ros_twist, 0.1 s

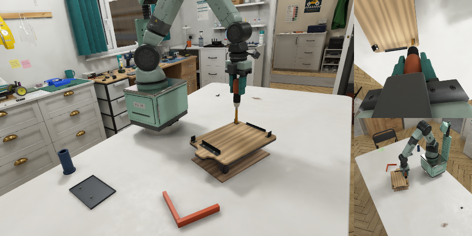R 395 56 237, 0 0 -100, -95 31 0, 34. Camera 717 -763 517, -57 71 -41, 80 59 -8

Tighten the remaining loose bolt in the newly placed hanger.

twist: {linear: {x: 0.001, y: -0.001, z: -0.021}, angular: {x: 0.00, y: 0.00, z: 0.00}}
gripper: {position: 0.024}
